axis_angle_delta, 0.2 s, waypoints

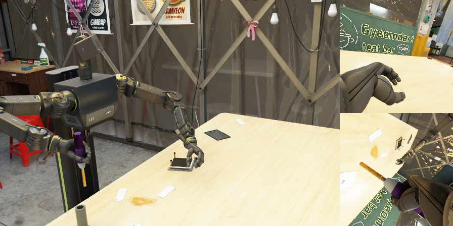R 460 -415 274, 93 -10 -35, 6 99 -12, 0, tips 13 39 102, 17 44 104, 4 38 101, -10 41 103, -23 39 90. L 631 40 102, 13 -79 -60, -99 -7 -13, 24, tips 13 -21 104, 20 -58 105, 6 -57 105, -8 -34 55, -18 -33 50. Base. Camera 1409 -1218 837, -55 78 -31, 82 56 -5

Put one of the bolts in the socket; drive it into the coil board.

right position: -0.1 0.1 0.0; rotation: 0.49 -0.39 0.78 0.4; gripper: 0.1; thumb: 0.4 2.6 -1.5; index: -0.1 -2.1 -1.3; middle: 0.0 -0.3 -0.2; ring: 0.0 0.2 0.0; little: 0.0 -0.1 -0.1
left position: 0.0 0.2 0.0; rotation: -0.79 0.61 -0.04 0.9; gripper: 2.4; thumb: 0.0 0.0 0.1; index: 0.0 0.0 0.0; middle: 0.0 -0.1 0.0; ring: 0.0 0.0 0.0; little: 0.0 0.0 0.0
base: -2.4 10.0 -0.1
